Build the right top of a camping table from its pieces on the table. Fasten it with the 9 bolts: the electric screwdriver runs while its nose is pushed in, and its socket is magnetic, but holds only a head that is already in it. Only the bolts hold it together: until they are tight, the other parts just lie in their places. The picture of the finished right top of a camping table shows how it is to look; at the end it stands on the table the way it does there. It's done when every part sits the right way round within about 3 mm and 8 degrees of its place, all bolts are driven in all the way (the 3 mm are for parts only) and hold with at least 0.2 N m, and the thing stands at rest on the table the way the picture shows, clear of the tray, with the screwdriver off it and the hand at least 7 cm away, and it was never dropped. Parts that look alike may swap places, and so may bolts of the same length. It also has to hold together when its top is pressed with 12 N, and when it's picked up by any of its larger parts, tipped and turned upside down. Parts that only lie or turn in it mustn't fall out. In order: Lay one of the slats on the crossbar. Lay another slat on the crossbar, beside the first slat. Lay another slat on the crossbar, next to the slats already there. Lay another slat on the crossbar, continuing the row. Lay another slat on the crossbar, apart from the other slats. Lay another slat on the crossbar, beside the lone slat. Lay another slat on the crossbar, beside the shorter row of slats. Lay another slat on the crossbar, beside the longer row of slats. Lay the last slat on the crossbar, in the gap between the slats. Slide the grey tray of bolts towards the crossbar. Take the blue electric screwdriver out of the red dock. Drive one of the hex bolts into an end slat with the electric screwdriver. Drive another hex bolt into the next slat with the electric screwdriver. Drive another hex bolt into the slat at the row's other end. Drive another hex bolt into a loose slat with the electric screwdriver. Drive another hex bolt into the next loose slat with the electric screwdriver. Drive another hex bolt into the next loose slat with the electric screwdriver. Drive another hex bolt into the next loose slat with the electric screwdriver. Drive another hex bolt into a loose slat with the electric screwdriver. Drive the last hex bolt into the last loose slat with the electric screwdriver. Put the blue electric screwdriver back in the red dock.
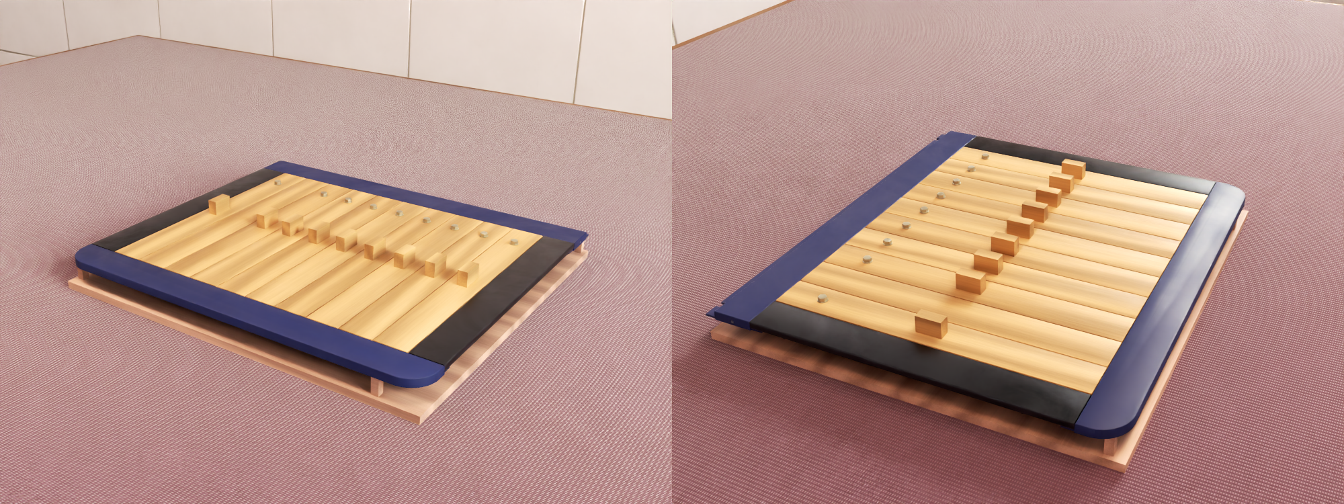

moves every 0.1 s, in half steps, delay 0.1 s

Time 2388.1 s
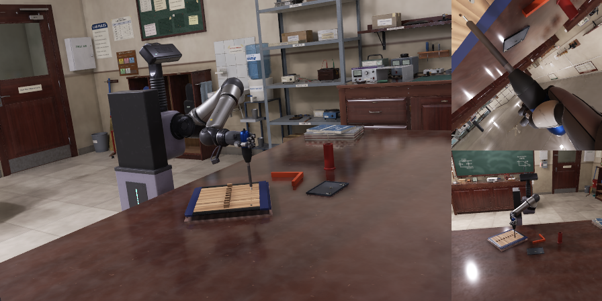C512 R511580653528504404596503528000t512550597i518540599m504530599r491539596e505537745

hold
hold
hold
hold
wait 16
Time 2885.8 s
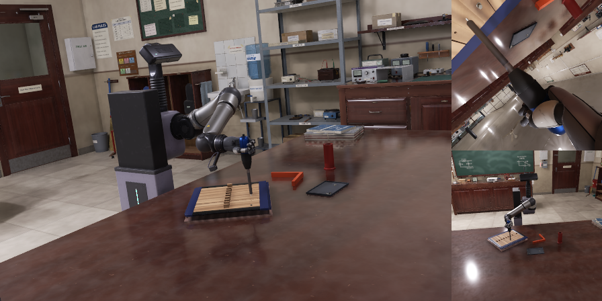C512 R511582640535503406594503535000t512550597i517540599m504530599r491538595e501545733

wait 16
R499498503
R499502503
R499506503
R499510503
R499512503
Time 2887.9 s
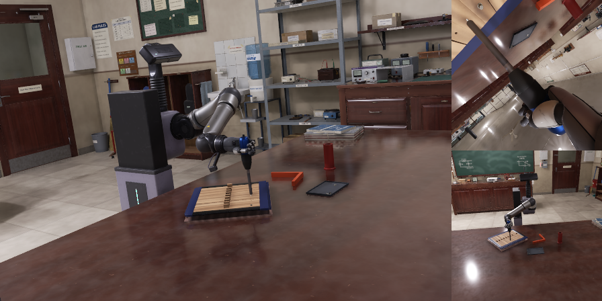C512 R511583640535503406594503535000t512550597i517540599m504530599r491538595e501545733

R499508503
hold
R501506502i500496500
hold
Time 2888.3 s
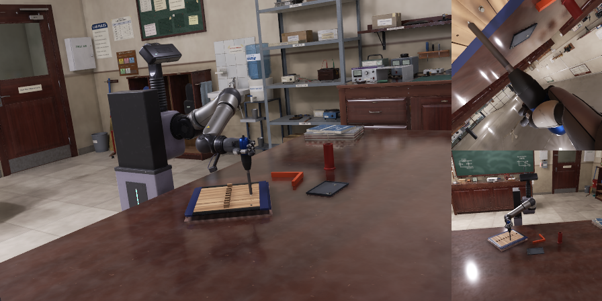C512 R510583640535504406594503535000t512550597i517540599m504530599r491538595e501546733

Ri500497500
Ri499499500
R500508504
hold
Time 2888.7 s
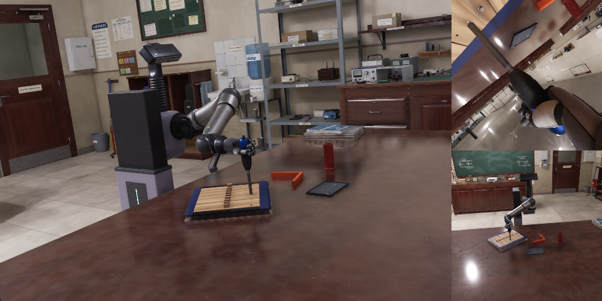C512 R511584640535504406594503535000t512550597i518540599m504530599r491538595e501546732

Ri499497500m500497498
hold
hold
hold
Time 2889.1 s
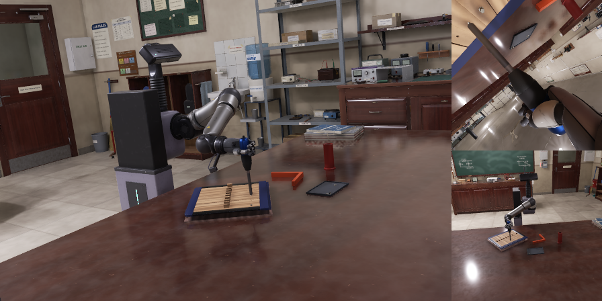C512 R511584640535504406594503535000t512550597i518540599m504530599r491538595e501546733

hold
R501506502
hold
R499508503
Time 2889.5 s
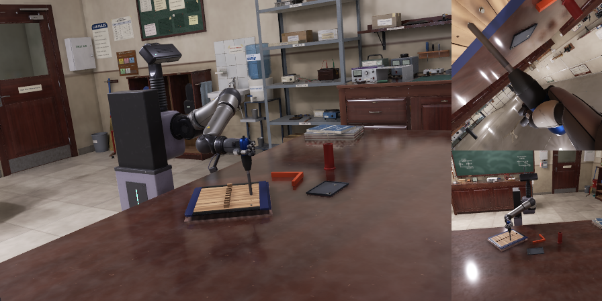C512 R511584640535504406594503535000t512550597i517540599m504530599r491538595e501546733

hold
R499506503
hold
R501506502
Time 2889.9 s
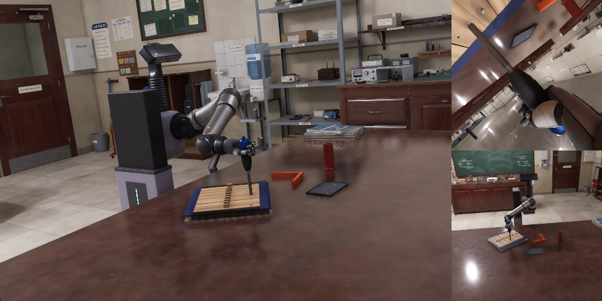C512 R510584640535504406594503535000t512550597i517540599m504530599r491538595e501546732

hold
Rm500498499
R499508503
hold
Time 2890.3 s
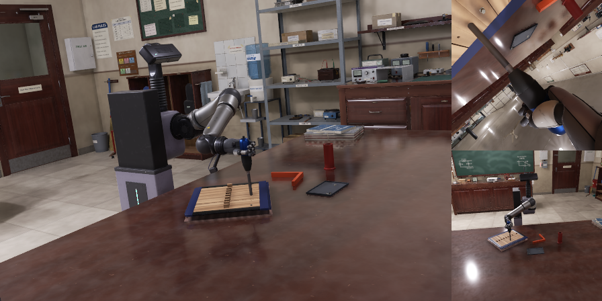C512 R511584640535504406594503535000t512550597i517540599m504530599r491538595e501546732

R499506503
hold
R501506502
hold
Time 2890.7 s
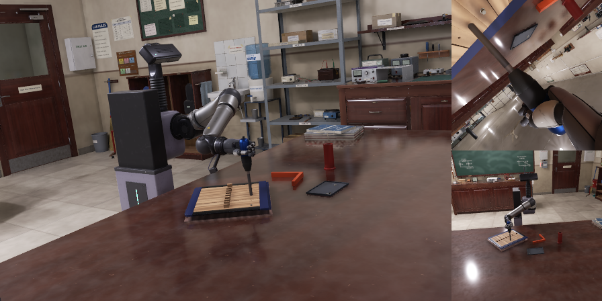C512 R510584640535504406594503535000t512550597i517540599m504530599r491538595e501546732

hold
hold
R499506503
hold
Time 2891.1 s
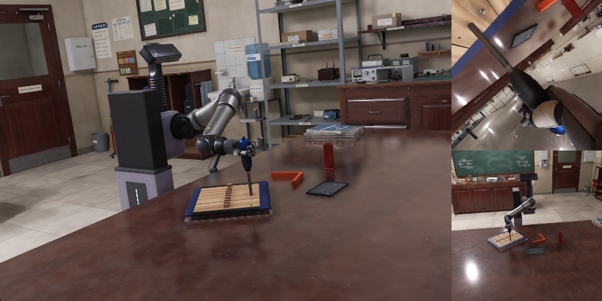C512 R511585640535504406594503535000t512550597i517540599m504530599r491538595e501546732

R499508503
hold
hold
hold
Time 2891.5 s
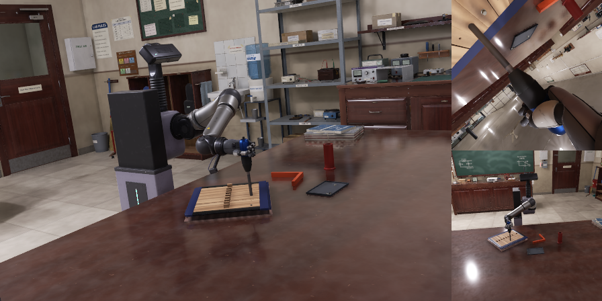C512 R510585640535504406594503535000t512550597i517540599m504530599r491538595e501547732

hold
hold
hold
hold
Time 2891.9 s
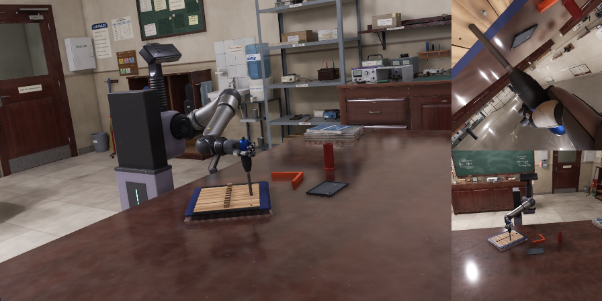C512 R510585640535504406594503535000t512550597i517540599m504530599r491538595e501547732

hold
hold
hold
hold
Re514522501
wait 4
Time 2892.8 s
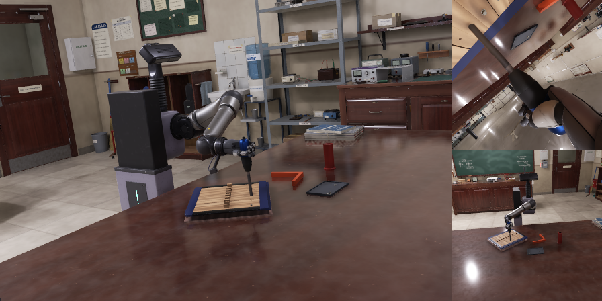C512 R510585640534504406594503535000t512550597i517540599m504530599r491538595e502549732

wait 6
R502502503
R502498503
R501492502
R499486503
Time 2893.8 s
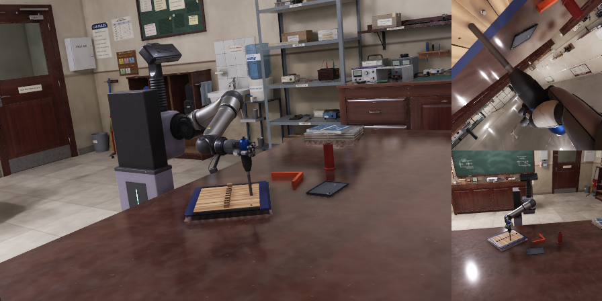C512 R511585640534504406594503535000t512550597i517540599m504530599r491538595e503549733

R499480503
R499472503
R500468504
R499476505
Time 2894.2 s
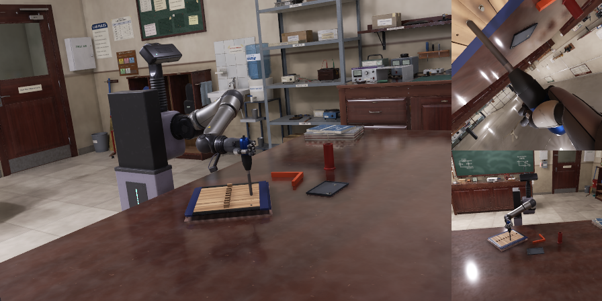C512 R511583639535504406594503535000t512550597i517540599m504530599r491538595e502548733

hold
hold
R499496503
hold
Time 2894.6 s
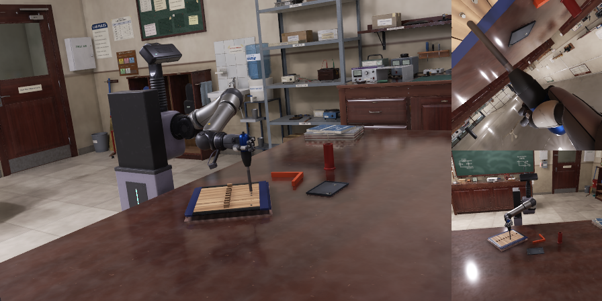C512 R511580640535504406594503535000t512550597i517540599m504530599r491538595e502546734

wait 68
Ri499496499
hold
hold
hold
hold
hold
Ri500496499
hold
hold
Ri499498500
hold
hold
Ri499497500
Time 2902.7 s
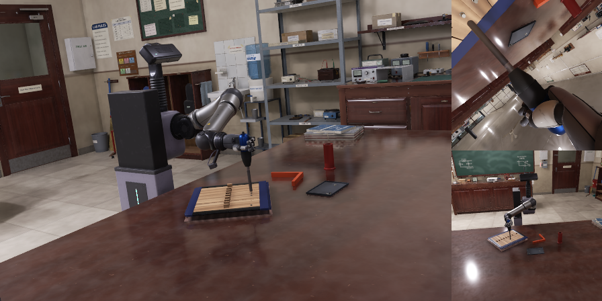C512 R511580640535503406594503535000t512550597i518540599m504530599r491538595e502546734

hold
hold
hold
hold
hold
hold
hold
hold
hold
hold
hold
hold
hold
hold
hold
hold
hold
hold
hold
hold
hold
hold
hold
hold
hold
hold
hold
Rm500497498
hold
hold
hold
hold
Rm500498499
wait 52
R502490499502502499500
R505478493502506496500
R512458477506512490500
R523430459509522483500
R533410446512528477500
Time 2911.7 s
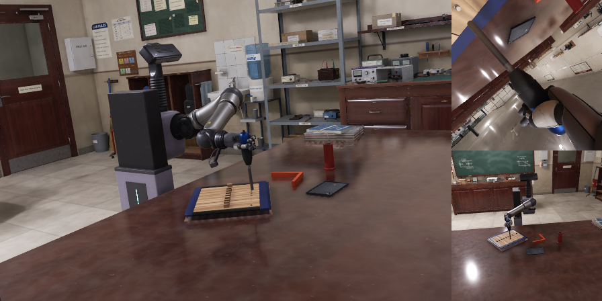C512 R511578638532504405595501532000t512550597i517540599m504530599r491538595e502545734

R550402443514532473500
R569414451517534469500
R595438464521534469500
R615468479526532473500
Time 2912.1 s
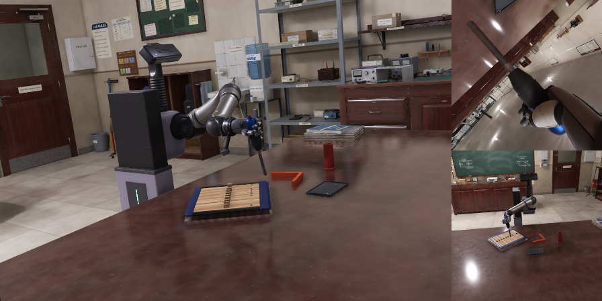C512 R518565629517507402598486516000t512550597i517540599m504530599r491538595e501541737

R629498495531528477500
R631524510533524485500
R626542526534520492500
R620554539537516497500
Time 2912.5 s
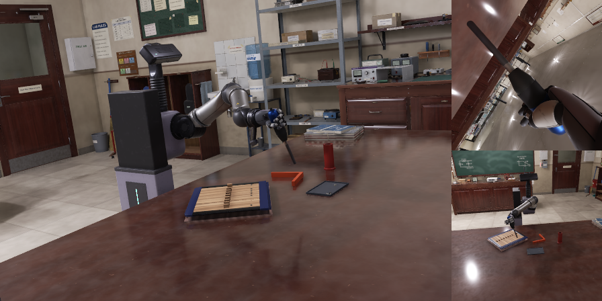C512 R540564626501523403596472495000t512550597i517540599m504530599r491538595e505543740

R614562549539512500500
R606564554541510499500
R591562554545508497500
R571556547548506495500
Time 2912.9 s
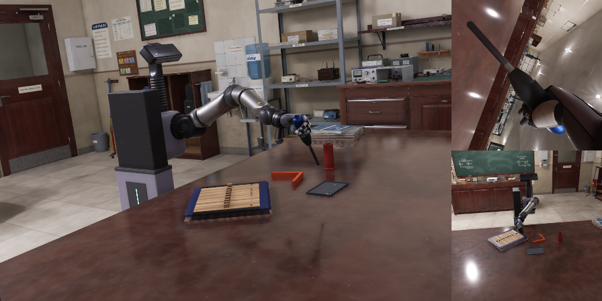C512 R556573632495541409595474483000t512550597i517540599m504530599r491538595e506544740

R546550536550506490500
R521548520548508486500
R499554505548510484500
R483568494546512480500
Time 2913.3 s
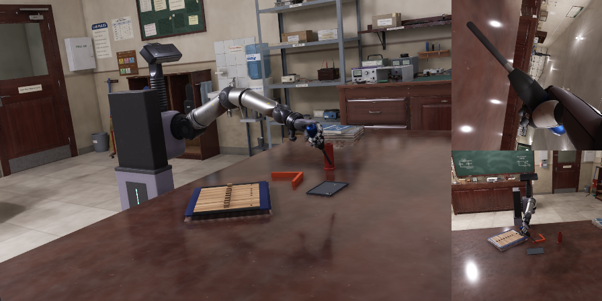C512 R566583638493563423593476472000t512550597i517540599m504530599r491538595e500545733

R472582488545514478500
R468596489544516477500
R467608491544516479500
R469614495542516480500
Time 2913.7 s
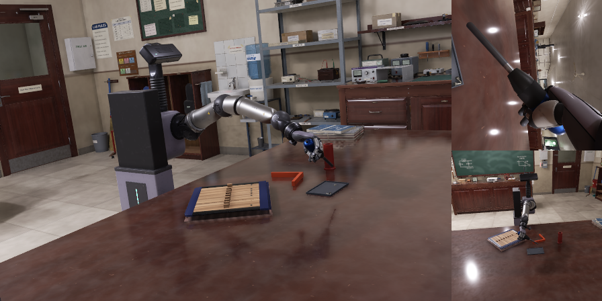C512 R562595636496581441587474459000t512550597i517540599m504530599r491538595e494552724

R476610498536514482500
R482596501527510487500
R491574505517506493500
R497550506
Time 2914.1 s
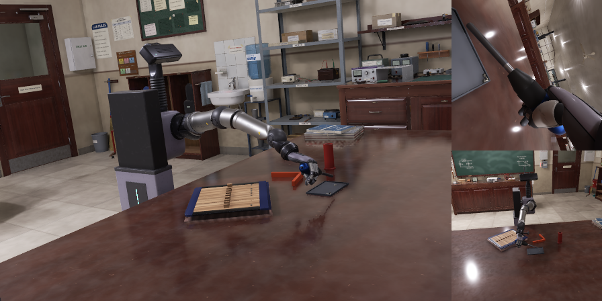C512 R558614635501591460581476447000t512550597i517540599m504530599r491538595e491563718

R500526507
hold
hold
hold
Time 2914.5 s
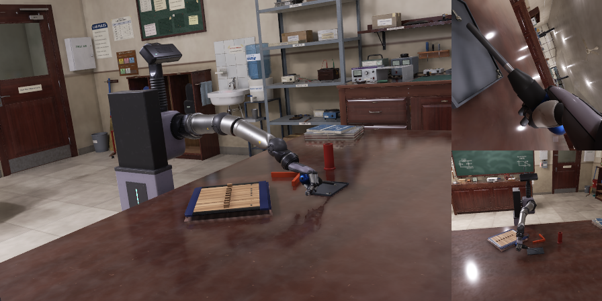C512 R558621635502593463580477445000t512550597i517540599m504530599r491538595e492568718

hold
hold
hold
hold
hold
Rm500498500
hold
Rm500498499
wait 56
Ri500498501
hold
hold
Ri499499501m500497498
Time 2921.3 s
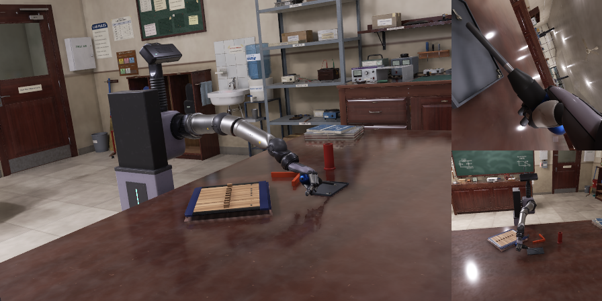C512 R558621635501593463580477445000t512550597i518540599m504530599r491538595e492568718

hold
hold
hold
hold
hold
hold
Ri500498500
hold
hold
Ri499499501
Ri499500501
Ri499499501
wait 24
Ri499498501
hold
R499496505
R498500508501500497500i500498500
R498506513m500498499
R500508512502500496500
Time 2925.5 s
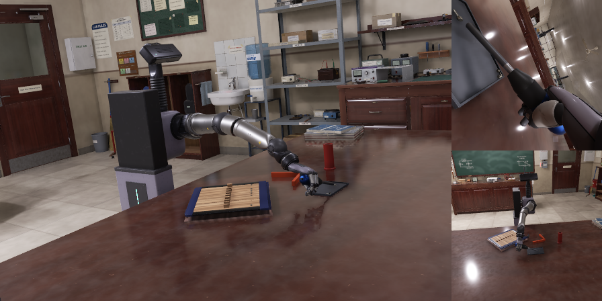C512 R558622635502593463580476445000t513550597i518540599m504530599r491538595e492567718

R500508512i499499501
R501506509501500497500
R501504509
hold
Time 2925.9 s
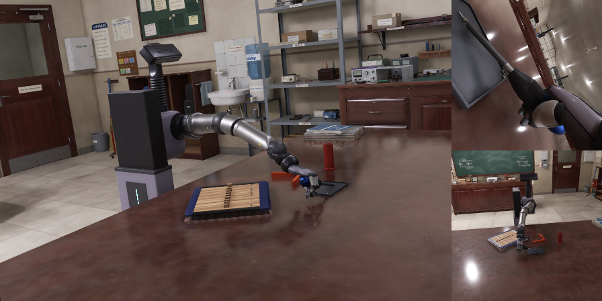C512 R558623636503593463580475445000t512550597i518540599m504530599r491538595e492567718

Ri499498500
R500496504
hold
hold
Ri500497500
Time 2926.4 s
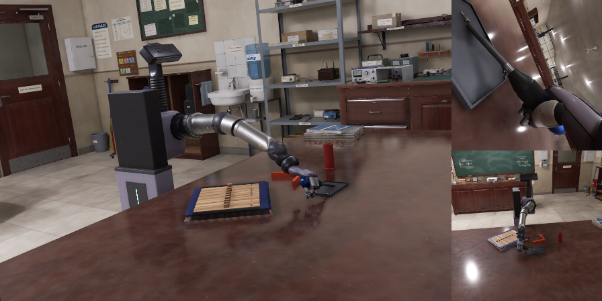C512 R559624637503593463580475445000t512550597i517540599m504530599r491538595e492567718

hold
Ri500498500
Ri499499501
Rm500497498
hold
Ri499498501
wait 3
Ri500498500m500498499
hold
hold
Ri499499501
Rt508511495
Rm500497499
Ri499498501
hold
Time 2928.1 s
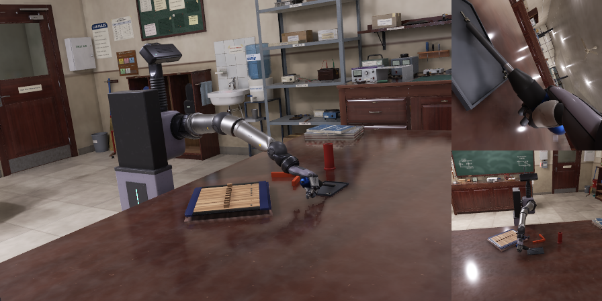C512 R559624637503593463580475445000t512550597i517540599m504530600r491538595e492567718

Rt508512494i499498500
hold
hold
Ri500497500m500497498
hold
hold
Ri499499501
hold
hold
Ri499498501
Ri499498500
hold
hold
Ri500497500
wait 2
Ri499499501
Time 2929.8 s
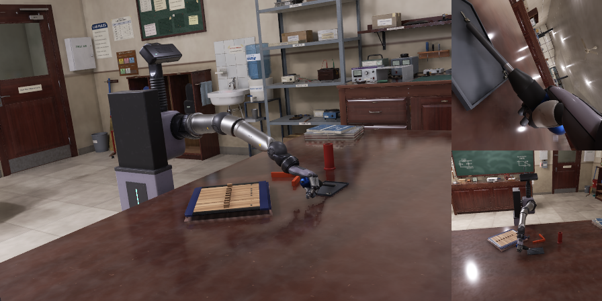C512 R559624637503593463580475445000t513550597i518540599m504530599r491538595e492567718

hold
hold
Ri499498501
hold
Ri499498500
hold
hold
Ri500497500
hold
hold
Ri499499501
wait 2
Ri499498501
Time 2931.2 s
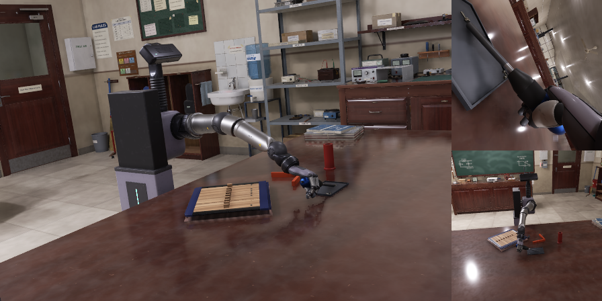C512 R559624637503593463580475445000t512550597i518540599m504530599r491538595e492567718

Ri499498500
hold
hold
Ri500497500
hold
Ri499498500
Rt508511495i499499501m500496498
hold
Ri499498500
hold
hold
Ri500497500
hold
hold
Ri499499501m501496497
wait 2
Ri499498500m500498499
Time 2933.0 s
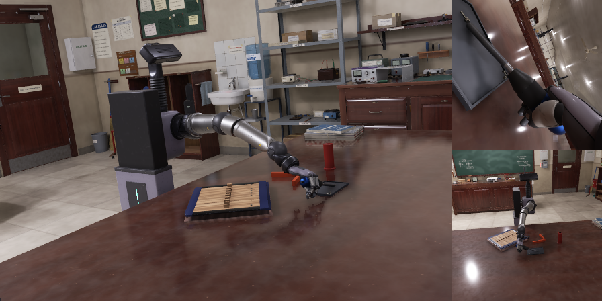C512 R559624637503593463580475445000t512550597i518540599m504530599r491538595e492567718

Rt508512494m500499499
hold
Ri500497500m500497498
Rm500498499
hold
Ri499499501m500497499
Rt508511495m500497498
hold
Ri499498500
hold
Ri499497500
Rt508511494
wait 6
Rm500498499
hold
hold
hold
hold
R500496504
R501498506
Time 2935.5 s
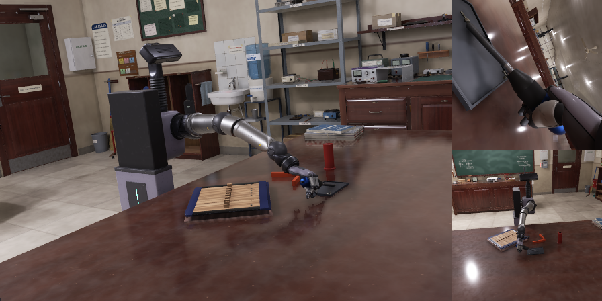C512 R559624637503593463580475445000t512550597i518540599m504530599r491538595e492567718

R504498507
hold
R501496506
R500496507
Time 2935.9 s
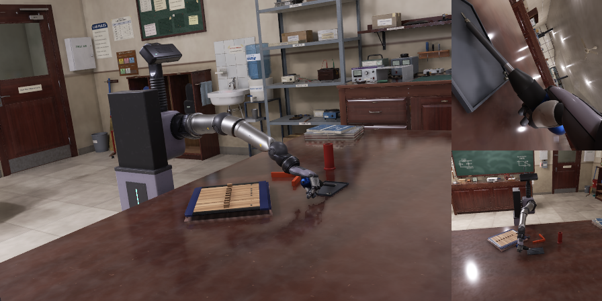C512 R559624637504593463580475445000t512550597i518540599m504530599r491539595e492568718

hold
R499496505m500498500
hold
hold
Rm500498499
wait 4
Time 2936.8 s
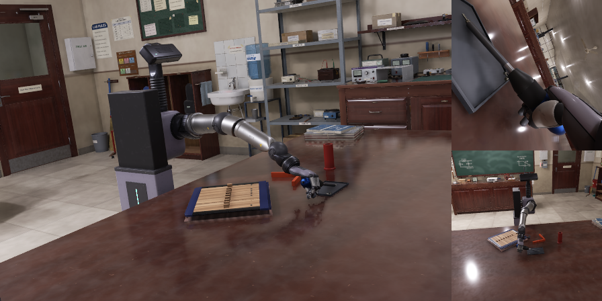C512 R560624637504593463580475445000t512550597i517540599m504530599r491538595e492568718

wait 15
Rm500497498
Ri499497499
hold
Rm500498499
Ri500496500
hold
Ri500497500
Ri499498500
Ri499499500
Rm500497498
Ri499498500
Rt508511495
Ri499497500
hold
hold
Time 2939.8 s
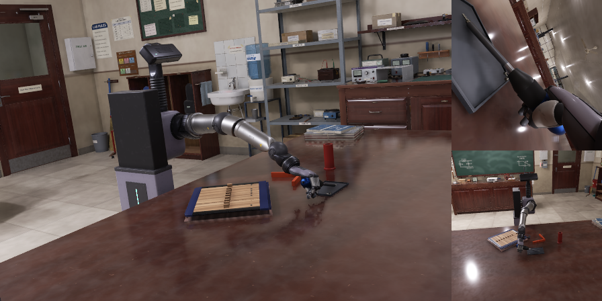C512 R559624637504593463580475445000t512550597i517540599m504530599r491538595e492568718

hold
hold
hold
hold
hold
hold
hold
hold
hold
hold
hold
hold
hold
hold
Rm500498499
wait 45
R501496506
R502496508
R504496511
R504496511
R505496513
R507496512
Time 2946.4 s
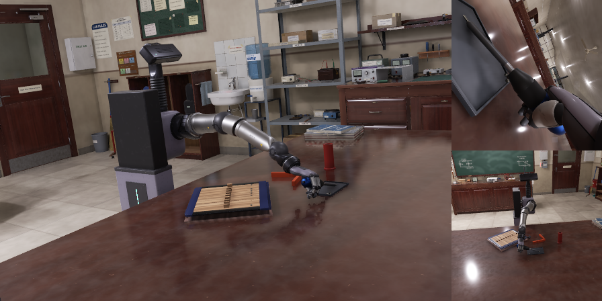C512 R560624638504593463580475445000t512550597i517540599m504530599r491538595e493567719

R507496512
R508496514
R506496515
R506494515
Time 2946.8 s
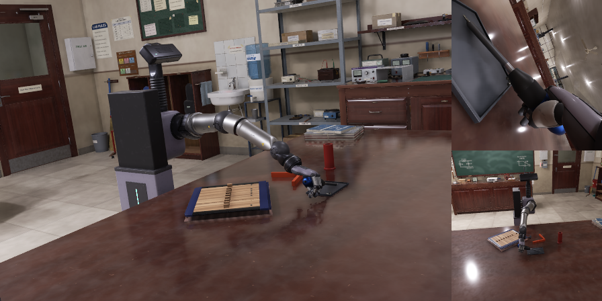C512 R562625639504593463580475445000t512550597i517540599m504530599r491538595e494566719

R507494512
R507496512
R507496512
R506496510
